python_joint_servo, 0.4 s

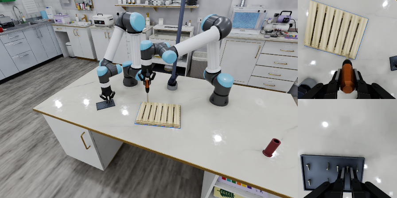R joints -24 0 144 144 90 -71, 416 -433 28, 0 0 -100, -73 68 0, 10. L joints 51 14 93 108 91 -99, 321 -117 218, 1 0 -100, 49 -87 1, 29. Camera 1223 292 805, -73 -32 -60, -39 92 -3
right.servo_j([-0.420, 0.005, 2.516, 2.517, 1.574, -1.239])
right.gripper.move(0.010)
left.servo_j([0.896, 0.253, 1.622, 1.882, 1.581, -1.728])
left.gripper.move(0.029)

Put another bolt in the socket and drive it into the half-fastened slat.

right.servo_j([-0.419, 0.014, 2.512, 2.512, 1.574, -1.238])
right.gripper.move(0.000)
left.servo_j([0.896, 0.254, 1.627, 1.889, 1.580, -1.728])
left.gripper.move(0.010)
